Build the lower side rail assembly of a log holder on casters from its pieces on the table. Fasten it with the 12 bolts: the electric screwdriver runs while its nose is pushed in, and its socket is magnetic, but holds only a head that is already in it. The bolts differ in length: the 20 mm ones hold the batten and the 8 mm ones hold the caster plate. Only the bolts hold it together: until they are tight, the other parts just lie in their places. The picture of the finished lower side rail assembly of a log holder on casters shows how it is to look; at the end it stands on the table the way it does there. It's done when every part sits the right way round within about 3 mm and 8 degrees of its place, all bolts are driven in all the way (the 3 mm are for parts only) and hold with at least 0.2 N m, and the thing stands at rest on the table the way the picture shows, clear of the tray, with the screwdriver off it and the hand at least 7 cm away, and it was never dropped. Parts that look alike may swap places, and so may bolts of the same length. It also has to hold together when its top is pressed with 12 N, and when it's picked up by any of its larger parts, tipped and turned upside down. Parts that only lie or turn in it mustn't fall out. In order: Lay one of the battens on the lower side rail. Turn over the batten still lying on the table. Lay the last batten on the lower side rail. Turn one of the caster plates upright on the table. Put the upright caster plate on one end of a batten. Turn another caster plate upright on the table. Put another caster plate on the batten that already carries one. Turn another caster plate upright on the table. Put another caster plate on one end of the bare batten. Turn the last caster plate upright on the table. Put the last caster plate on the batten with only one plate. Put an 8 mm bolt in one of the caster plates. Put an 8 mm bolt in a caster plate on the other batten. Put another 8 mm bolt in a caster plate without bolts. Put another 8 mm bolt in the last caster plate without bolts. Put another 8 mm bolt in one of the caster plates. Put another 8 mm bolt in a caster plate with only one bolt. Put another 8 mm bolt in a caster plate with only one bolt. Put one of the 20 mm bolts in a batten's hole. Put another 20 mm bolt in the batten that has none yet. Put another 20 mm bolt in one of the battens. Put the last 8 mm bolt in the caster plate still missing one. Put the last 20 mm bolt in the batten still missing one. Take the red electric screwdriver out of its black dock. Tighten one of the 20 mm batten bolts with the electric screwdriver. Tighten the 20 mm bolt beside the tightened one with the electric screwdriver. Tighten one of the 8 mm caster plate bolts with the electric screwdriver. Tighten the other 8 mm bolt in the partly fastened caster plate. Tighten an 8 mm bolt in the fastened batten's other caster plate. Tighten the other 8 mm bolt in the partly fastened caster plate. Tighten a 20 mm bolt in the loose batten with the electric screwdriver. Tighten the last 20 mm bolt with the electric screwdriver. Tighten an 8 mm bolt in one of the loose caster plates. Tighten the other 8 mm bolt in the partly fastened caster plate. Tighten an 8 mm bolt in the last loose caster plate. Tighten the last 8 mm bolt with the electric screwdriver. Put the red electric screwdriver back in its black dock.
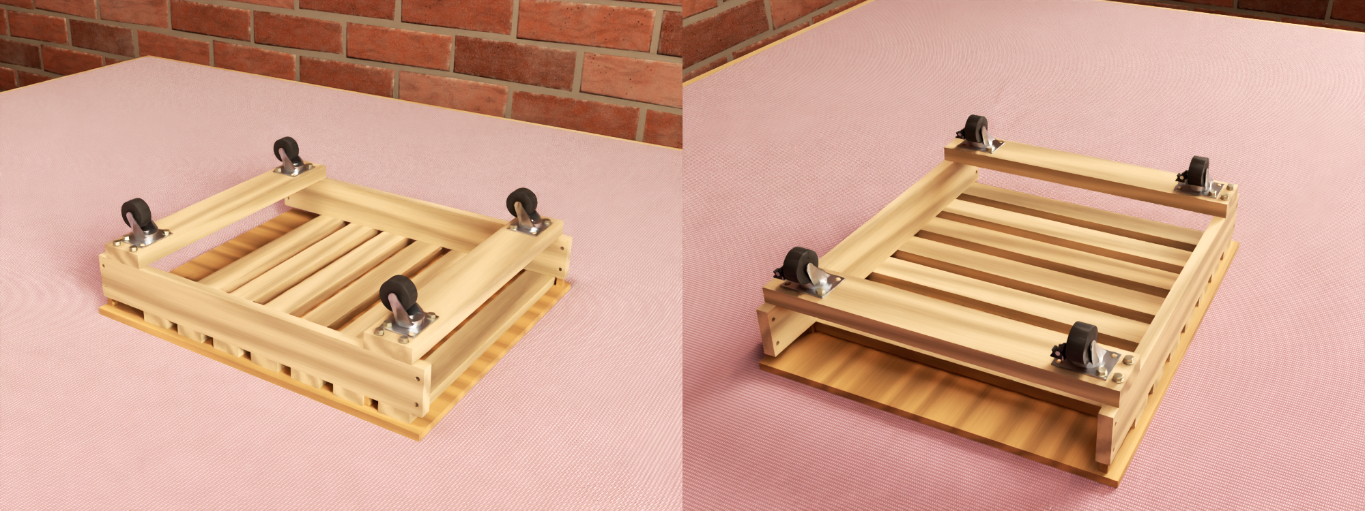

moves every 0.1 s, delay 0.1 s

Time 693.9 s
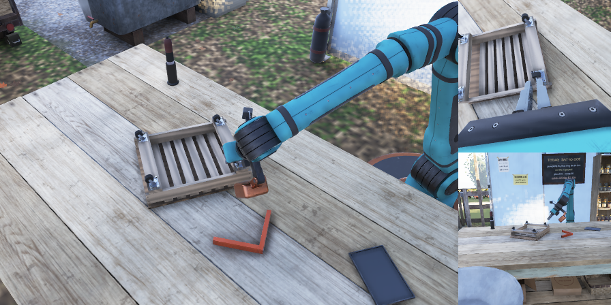C543 R503690454482578560595498530010

B500447500
B499440500
B499437500
B500436500
B500439500
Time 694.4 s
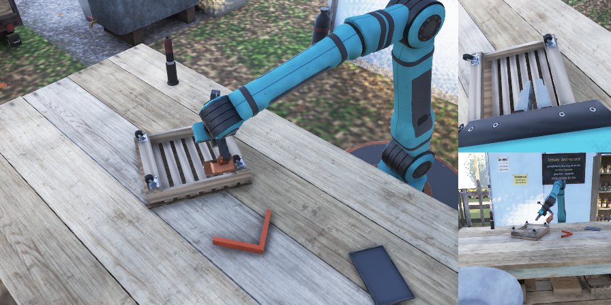C543 R481691476483578560595498530010

B500445500
B500455500
B500466500
B499479500
hold
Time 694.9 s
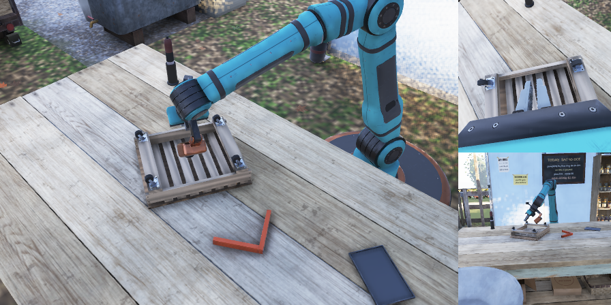C543 R465691491483578560595498530010

hold
hold
hold
R501499501
hold
